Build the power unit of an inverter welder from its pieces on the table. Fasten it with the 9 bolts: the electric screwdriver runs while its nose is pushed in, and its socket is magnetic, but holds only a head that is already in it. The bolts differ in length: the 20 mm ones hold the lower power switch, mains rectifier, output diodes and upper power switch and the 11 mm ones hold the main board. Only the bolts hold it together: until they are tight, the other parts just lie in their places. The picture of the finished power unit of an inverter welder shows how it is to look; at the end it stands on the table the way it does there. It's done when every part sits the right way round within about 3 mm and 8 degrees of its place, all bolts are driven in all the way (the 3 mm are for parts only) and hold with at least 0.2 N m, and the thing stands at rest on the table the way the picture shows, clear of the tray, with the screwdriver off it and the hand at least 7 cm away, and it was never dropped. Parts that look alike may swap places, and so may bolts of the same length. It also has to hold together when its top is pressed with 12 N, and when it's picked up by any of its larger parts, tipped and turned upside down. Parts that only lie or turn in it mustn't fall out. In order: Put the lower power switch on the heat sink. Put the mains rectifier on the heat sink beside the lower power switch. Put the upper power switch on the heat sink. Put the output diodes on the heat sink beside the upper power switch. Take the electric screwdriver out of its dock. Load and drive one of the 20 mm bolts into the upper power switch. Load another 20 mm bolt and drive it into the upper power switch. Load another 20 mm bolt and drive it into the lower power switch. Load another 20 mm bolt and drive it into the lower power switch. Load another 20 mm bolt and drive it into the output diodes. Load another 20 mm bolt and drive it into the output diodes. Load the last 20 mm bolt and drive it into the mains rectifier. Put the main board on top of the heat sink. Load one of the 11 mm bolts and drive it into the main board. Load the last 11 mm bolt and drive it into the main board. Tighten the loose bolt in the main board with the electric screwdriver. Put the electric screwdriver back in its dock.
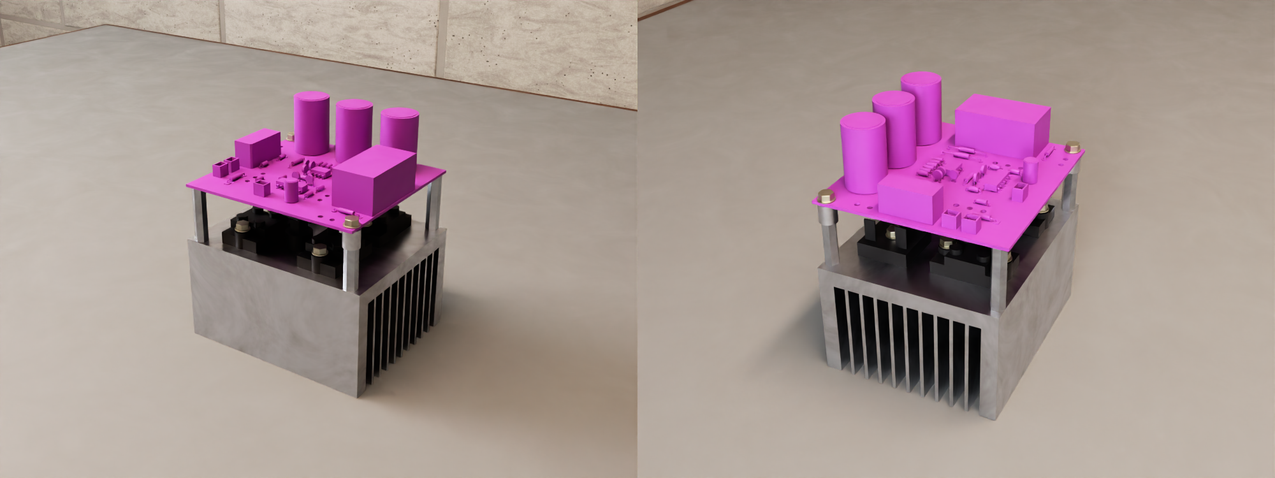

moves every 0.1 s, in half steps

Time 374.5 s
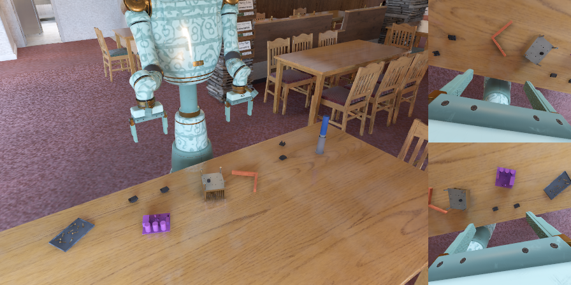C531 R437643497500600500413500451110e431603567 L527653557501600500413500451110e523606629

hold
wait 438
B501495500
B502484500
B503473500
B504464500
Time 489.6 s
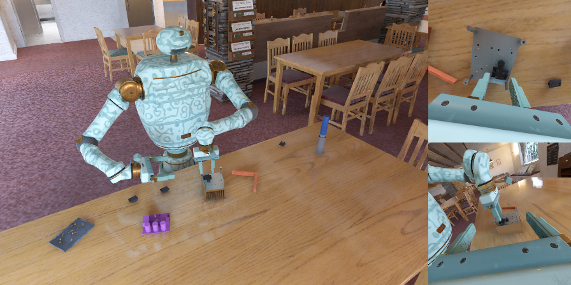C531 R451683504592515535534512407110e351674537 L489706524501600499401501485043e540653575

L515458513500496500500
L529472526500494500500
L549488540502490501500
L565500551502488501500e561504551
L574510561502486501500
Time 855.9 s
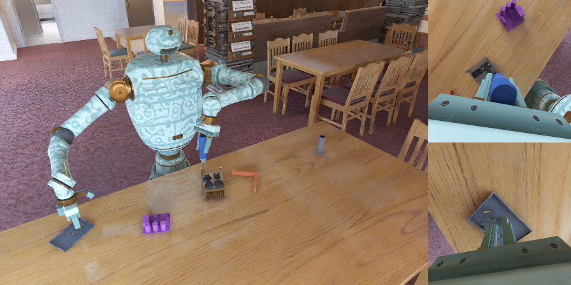C531 R358723459500600500552500415013e332657526 L484676522478594473424501564032e552622582

hold
L499510502
L499510502
hold
hold
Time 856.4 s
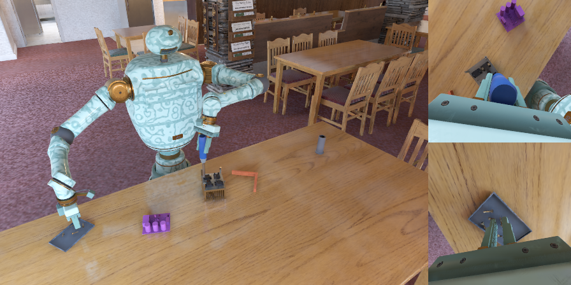C531 R358723459500600500552500415013e332657526 L484677522478594473423501564032e552622582

hold
L502510501
hold
hold
hold
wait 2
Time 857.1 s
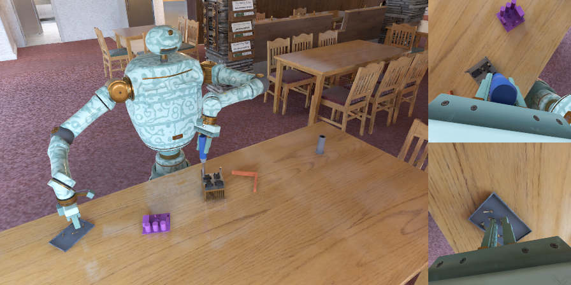C531 R358723459500600500552500415013e332657526 L484677522478594473424500564032e553622582

Le498492496
hold
hold
hold
hold
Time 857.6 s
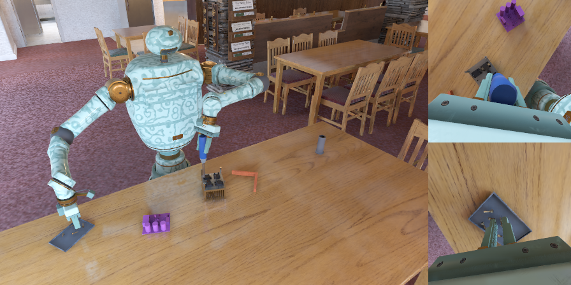C531 R358723459500600500552500415013e332657526 L484677522478594473424500564032e553620582

hold
hold
hold
hold
hold
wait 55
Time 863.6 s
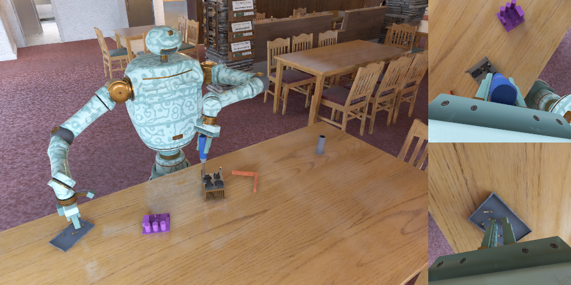C531 R358723459500600500552500415013e332657526 L484677522478594473424500565032e553620582

hold
hold
hold
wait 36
R500500500500500500497
R497504498 L500502500
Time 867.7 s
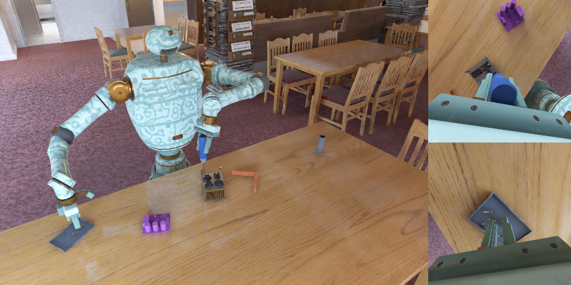C531 R358723459500600500552500415010e332657526 L484677522478594473424500565032e553620582

R496510495500498500500 L500492500
R493516492500496500500 L500476500
R491522492500496500500 L501462503
R491522495 L501448503
R495522497500498500500 L499454502
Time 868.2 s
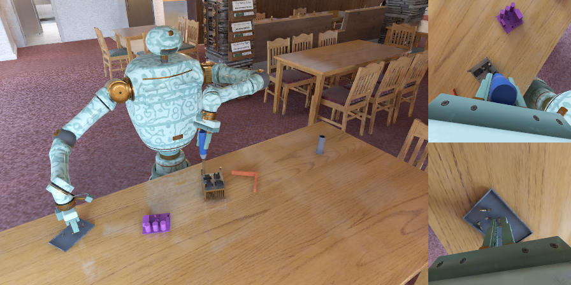C531 R357727458500600500554500416009e335659525 L484670522478594473424500564032e552616582

R498520499 L500466500
R498514499 L500478500
R499506502
R500502500
hold
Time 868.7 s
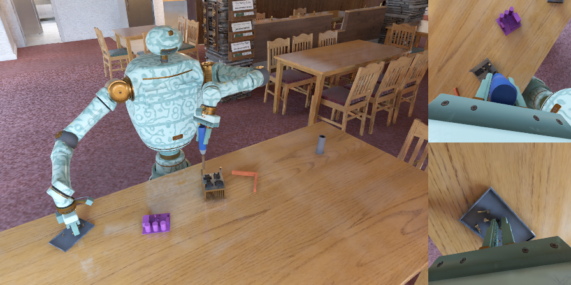C531 R356731457500600500554500416009e336661525 L484665522478594473424500564032e552612582

R500500500
R499500502500500500491
hold
hold
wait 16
R500496500 L498494499
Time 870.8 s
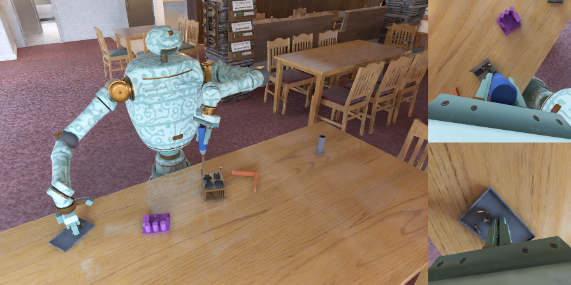C531 R356731457500600500554500416003e336661525 L484665522478594473424500564032e552613582

R499490502 L494488494
R501480503500502500500 L487480483
R505468503501504498500 L478470469
R515460506505512496500 L470462460
R530462515509526492500 L465456452
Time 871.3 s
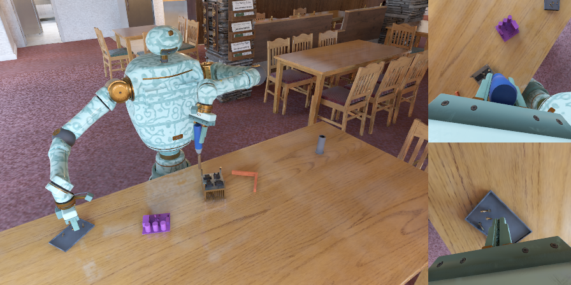C531 R358725458501600501551500414003e334658525 L480660516478594474424500565032e547609577

R546470524514542487500 L464452450
R563476531519556483500 L466454451
R575482534524566479500 L471460458
R579484536525568477500 L479472472497500501500
R583484536525570477500 L487482483
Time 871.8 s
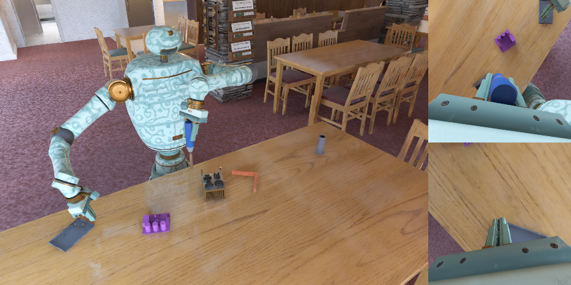C531 R376719466522597513499513401003e334656524 L472650504478594473424500565032e536604569

R583482536525570477500 L495490493
R582482533526570478500e496506511
R581482532530568480500
R580482534536564481500
R580482537542560483500
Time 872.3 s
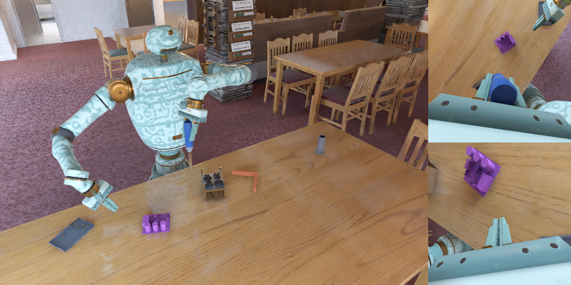C531 R397714474547587517449542425003e332657526 L471649503478594473424501565032e535604568

R580480537547556486500
R580480537552556486500
R580480537553554484500
R580480534553554484500
R578478533554554487500
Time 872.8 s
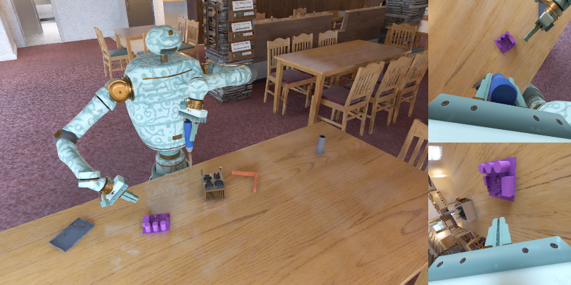C531 R417709483567570525432571483003e335660525 L471649503478594473424501565032e535604569

R579478531555552488500
R578480533555548488500e516528509
R578478533560544488500
R577478535563538490500
R577478535568532490500
